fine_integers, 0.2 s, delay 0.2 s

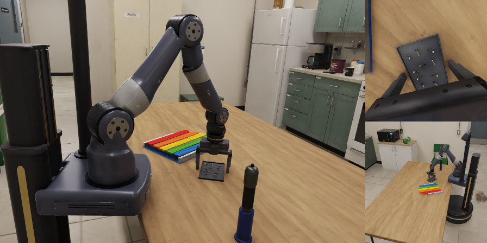R 414 216 15, 0 0 -100, 98 -21 0, 110. Base. Camera 234 -770 522, 5 95 -30, 100 -4 4
41412,21618,1538,24415,19740,-81,10977,0,0,0

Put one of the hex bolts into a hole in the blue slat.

41611,21172,4483,25335,17908,-931,10277,9,2,-1
